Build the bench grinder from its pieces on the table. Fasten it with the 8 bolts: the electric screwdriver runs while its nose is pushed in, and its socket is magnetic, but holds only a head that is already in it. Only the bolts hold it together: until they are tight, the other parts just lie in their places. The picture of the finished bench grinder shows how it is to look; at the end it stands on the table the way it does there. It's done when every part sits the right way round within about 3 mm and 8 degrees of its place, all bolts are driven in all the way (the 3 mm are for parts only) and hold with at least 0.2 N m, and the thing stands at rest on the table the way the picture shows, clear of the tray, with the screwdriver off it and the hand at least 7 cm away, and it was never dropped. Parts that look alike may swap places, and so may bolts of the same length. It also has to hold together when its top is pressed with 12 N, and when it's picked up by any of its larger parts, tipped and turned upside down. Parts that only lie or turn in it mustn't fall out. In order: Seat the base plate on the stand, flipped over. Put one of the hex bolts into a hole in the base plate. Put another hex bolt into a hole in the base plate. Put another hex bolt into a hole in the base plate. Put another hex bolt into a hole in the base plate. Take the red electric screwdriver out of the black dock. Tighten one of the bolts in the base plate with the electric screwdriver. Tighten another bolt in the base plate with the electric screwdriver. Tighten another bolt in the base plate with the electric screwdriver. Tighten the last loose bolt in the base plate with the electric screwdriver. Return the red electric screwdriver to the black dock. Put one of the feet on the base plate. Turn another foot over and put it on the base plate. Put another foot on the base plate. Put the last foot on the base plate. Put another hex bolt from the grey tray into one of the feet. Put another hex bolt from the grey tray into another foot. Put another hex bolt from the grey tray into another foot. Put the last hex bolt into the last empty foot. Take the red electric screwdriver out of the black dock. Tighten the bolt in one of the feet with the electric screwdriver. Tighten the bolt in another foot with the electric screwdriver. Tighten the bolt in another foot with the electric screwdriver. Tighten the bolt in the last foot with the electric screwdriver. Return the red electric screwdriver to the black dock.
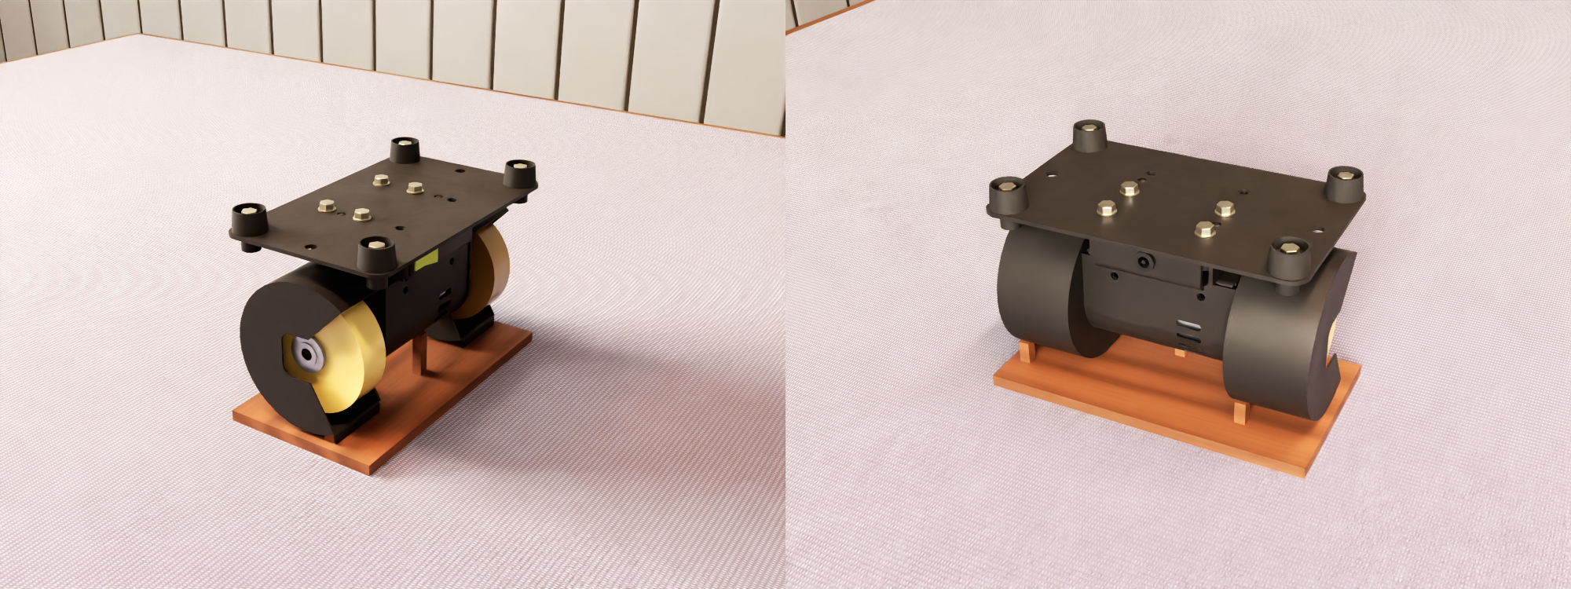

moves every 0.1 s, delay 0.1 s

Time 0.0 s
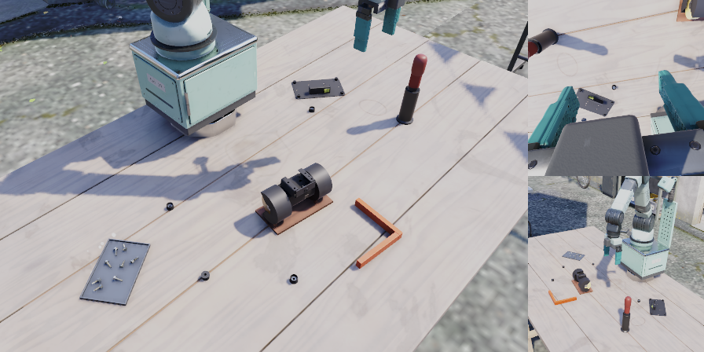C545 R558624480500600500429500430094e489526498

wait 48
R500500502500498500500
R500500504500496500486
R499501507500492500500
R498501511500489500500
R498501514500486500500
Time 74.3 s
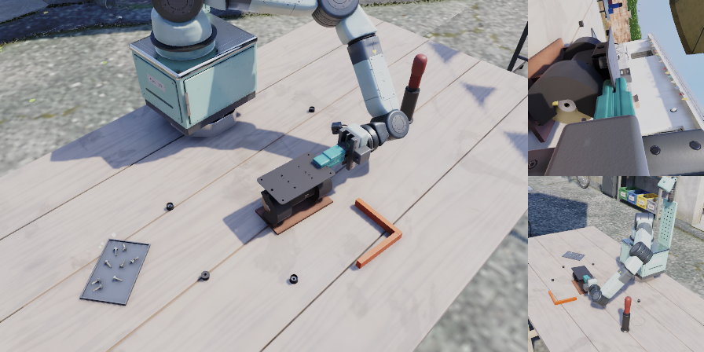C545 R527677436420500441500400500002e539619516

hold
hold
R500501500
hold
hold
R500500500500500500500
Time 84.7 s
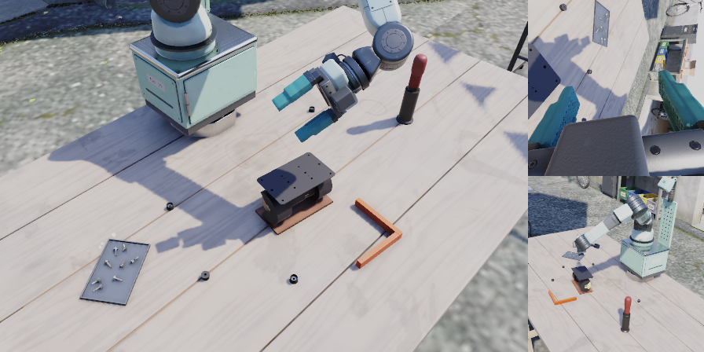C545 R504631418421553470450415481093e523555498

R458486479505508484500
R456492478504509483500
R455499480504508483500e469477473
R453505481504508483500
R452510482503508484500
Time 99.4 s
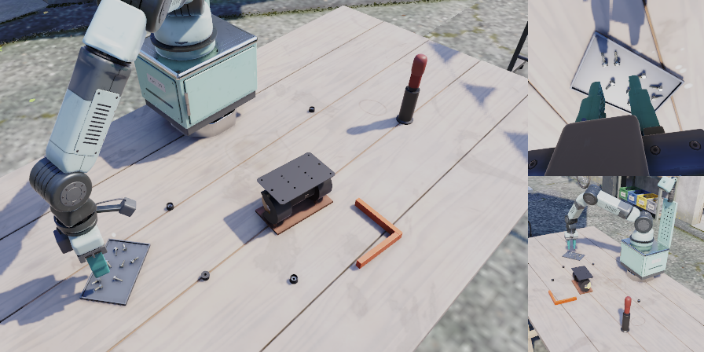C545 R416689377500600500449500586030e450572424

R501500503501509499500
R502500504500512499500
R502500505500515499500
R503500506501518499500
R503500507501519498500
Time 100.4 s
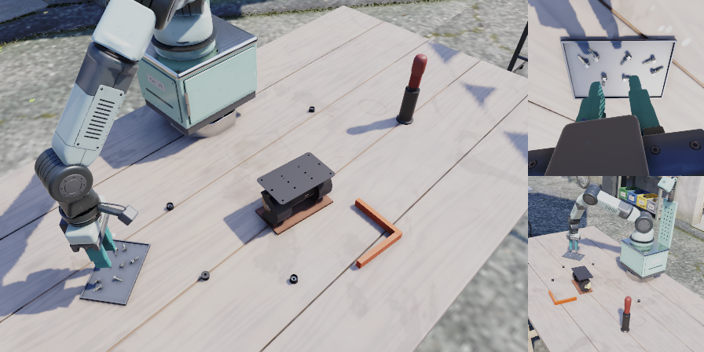C545 R419689383505600500504500600030e454571425

R503500506500519499500
R503500506500518498500
R503499506500518498500
R502499506499517499500
R502500506499517499500
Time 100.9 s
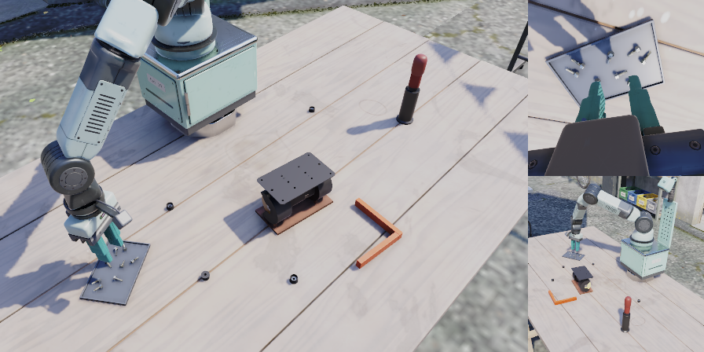C545 R420688386508600497538500593030e455569426

R503500505499518499500
R503500506499518499500
R503500506499517499500
R502500506499518498500
R503499505499519498500
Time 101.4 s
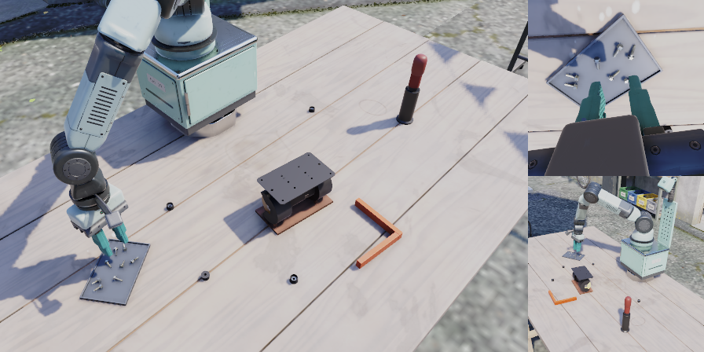C545 R422689389508599493565500576030e456567427

R502499505499518499500
R502500505499516500500
R502500505499514499500
R502500504499511499500
R501500502500507500500
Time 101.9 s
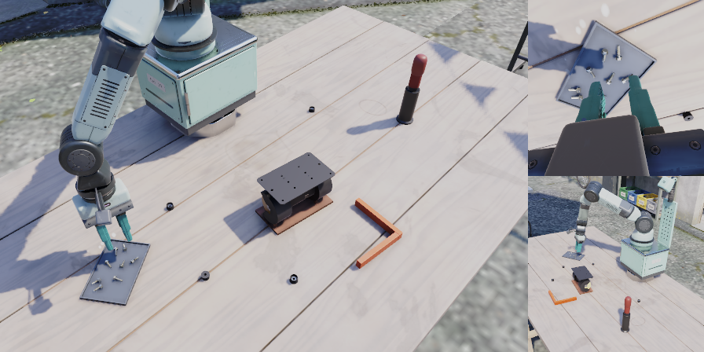C545 R423688392507599488585500552030e457564428

R501500501500504500500
hold
hold
hold
hold
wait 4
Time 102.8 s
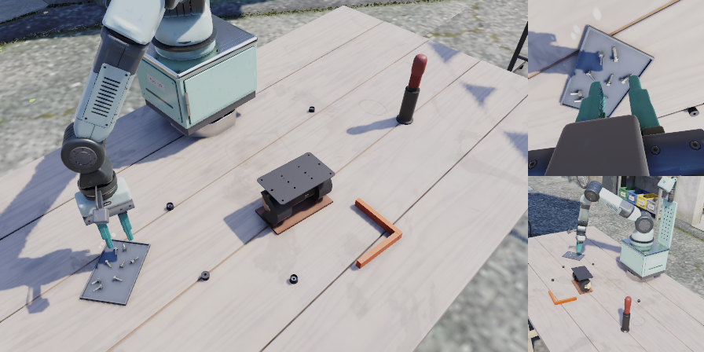C545 R423688392507599488588500548030e458564428

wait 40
R500502500500500500482
R500506500
R501511501
R502518501
R502521501500501500500
R501516501
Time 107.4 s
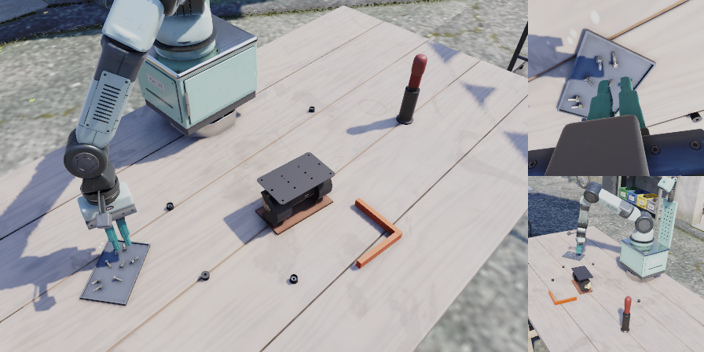C545 R423694393507599488588500548012e456569426

R501510500
R501505500
R500503500
hold
hold
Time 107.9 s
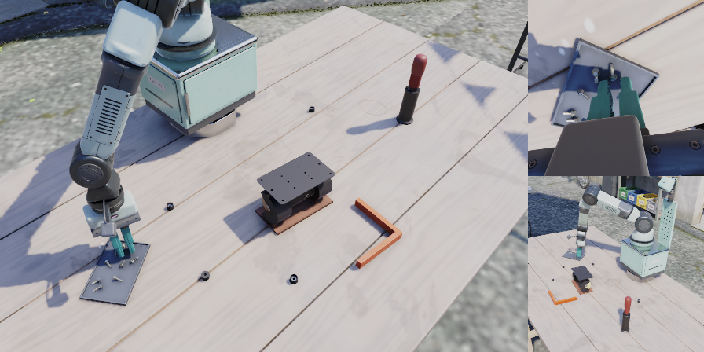C545 R424698393506599488588500547012e455571425

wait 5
R500501500
R500502500
R500503500
R500504500
R500504500
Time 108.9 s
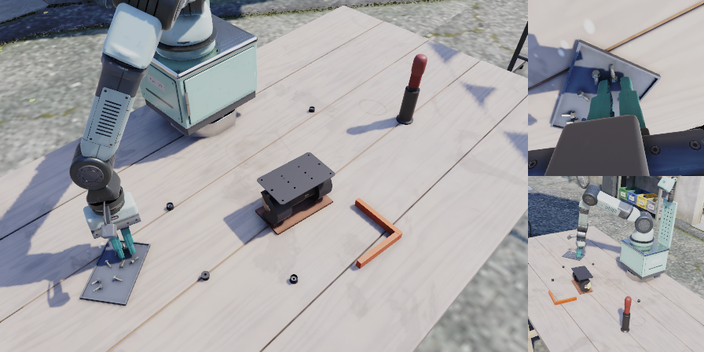C545 R424700393507599488588500547012e455572424

R500504500
hold
R500501501
hold
hold
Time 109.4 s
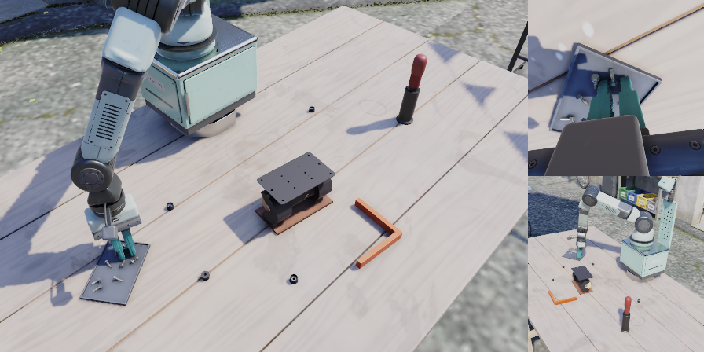C545 R424701393507599488588500547012e455573424

hold
hold
hold
hold
hold
hold
hold
hold
R500500500500500500488
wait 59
R499499500
R499497499e505500500
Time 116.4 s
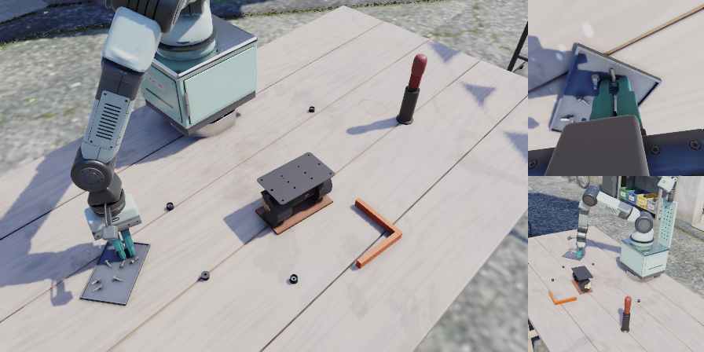C545 R424701393507599488588500547008e455573424

R500494499
R502492500
R504488500499499499500
R510484500497496498500
R517480500495494497500
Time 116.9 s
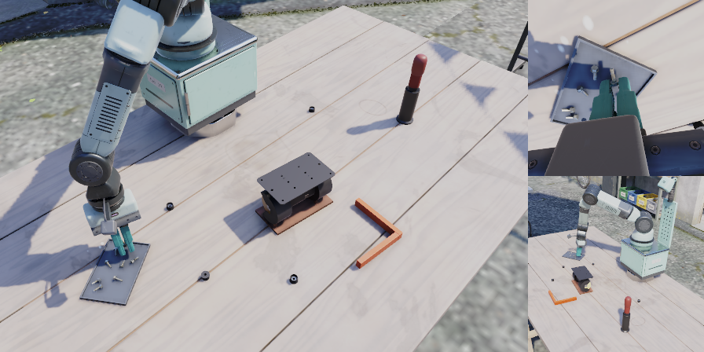C545 R426695393508599486587500550008e456568426

R524478501494491496500
R532477501492488494500
R537476502490486493500
R539477503490486492500
R539477505490485491500
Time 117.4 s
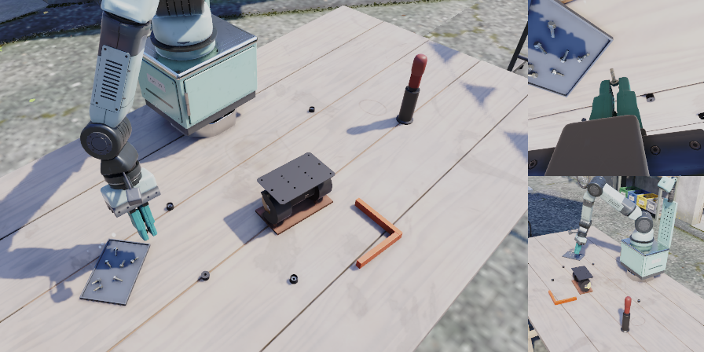C545 R442683394523594474574500567008e454554434

R539479506491485490500
R539481506491485489500
R540482507491485489500
R539484507492485489500
R538485508493485488500
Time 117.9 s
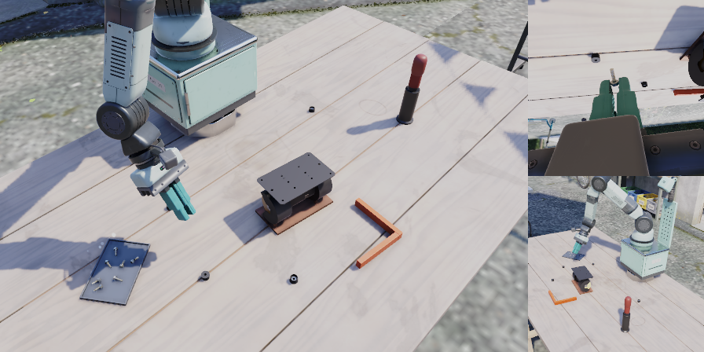C545 R463673398548583470553500585008e453548439

R537486509494484488500
R535488510495485488500
R533490510495486488500
R532492511496487488500
R531493510497487489500
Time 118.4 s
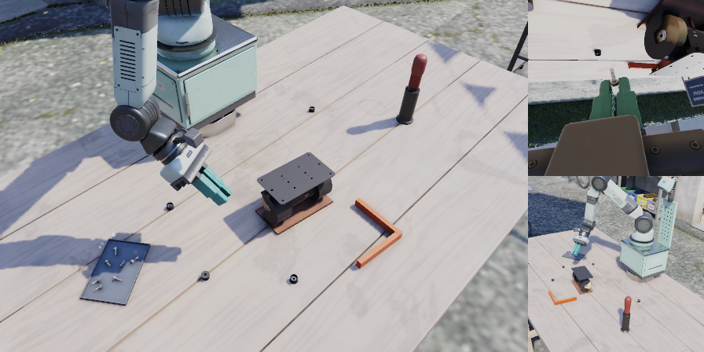C545 R481667403571567478529500596008e452550437

R532495512497486488500
R531497512497486488500
R530498512498487488500
R531498513499486488500
R531500515500486487500
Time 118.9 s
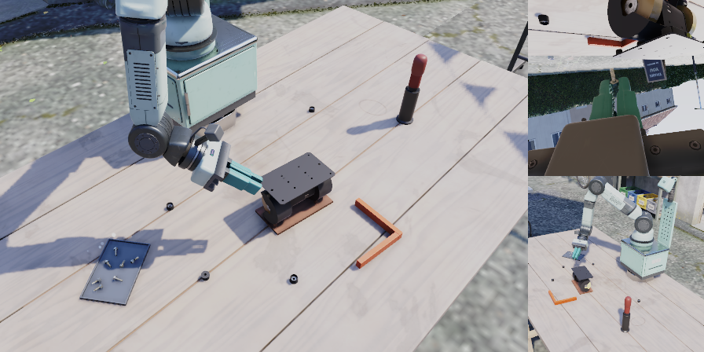C545 R498665410587549496504500600008e453557432

R531501515500486486500e508524486
R529502514501486487500
R526504514501487489500
R521504511501490491500
R518504509501492492500
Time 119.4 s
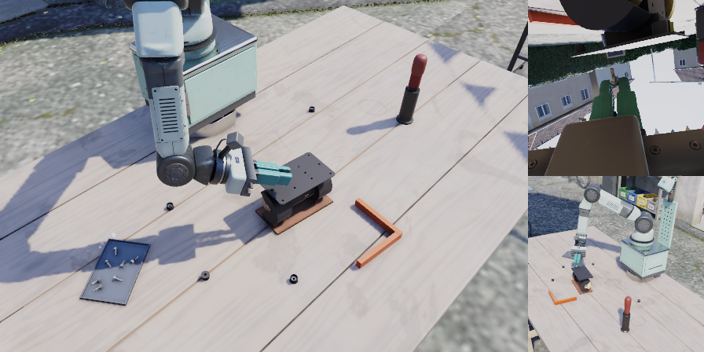C545 R512666418594529519480500598008e457570426

R511502506501494495500
R506501503501497498500
R503501501500499499500
hold
hold
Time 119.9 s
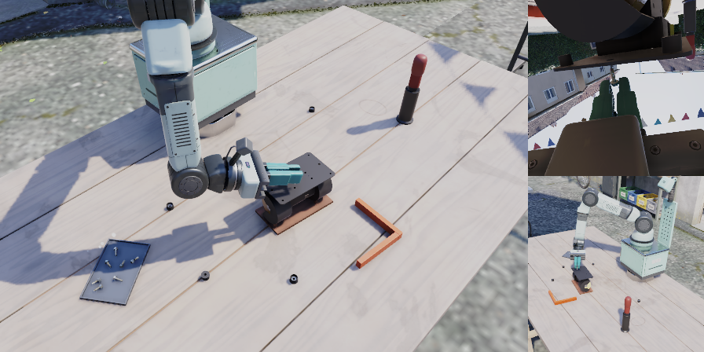C545 R516667420594524524475500597008e458574424

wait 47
R500500500501500499500
R499500500501500497500
R498501500501500493500
R498502499502500489500
R498503499503500488500
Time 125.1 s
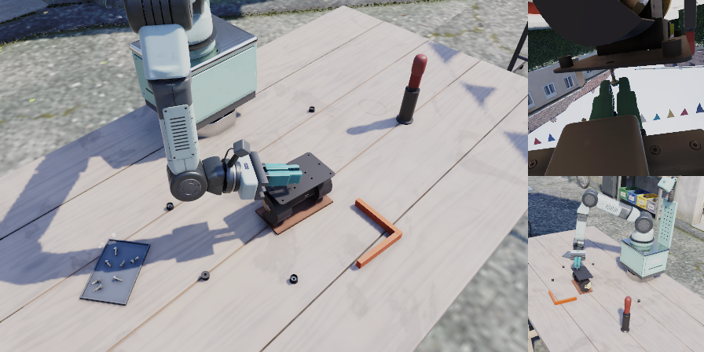C545 R515667420595517525475500597008e455579422

R498503499503500490500
R498502499502500493500
hold
R500500500
hold
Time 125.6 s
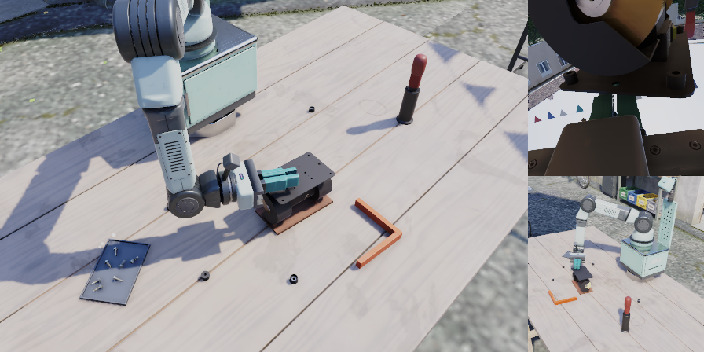C545 R515668419597504525475500597008e453586420

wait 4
R500501500
R500504501
R500504501
R500502500
R500501499
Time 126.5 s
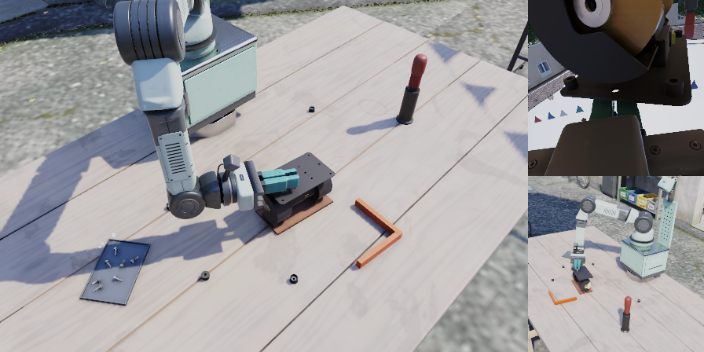C545 R515670419597504525475500597008e453587419

R500502500
R500502500
R500502500
R500504500
R500505500
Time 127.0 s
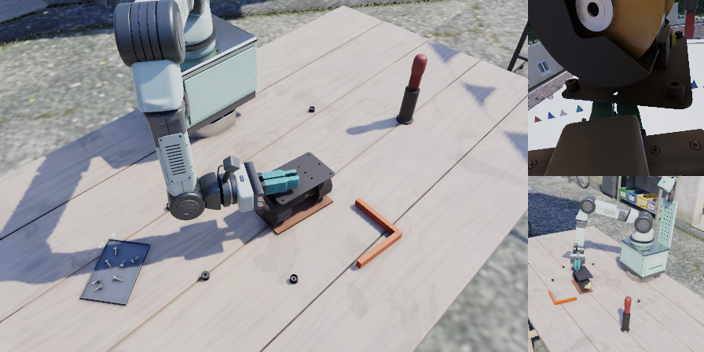C545 R515670419597503525475500597008e452588419

R500500500
hold
hold
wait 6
R499499500
hold
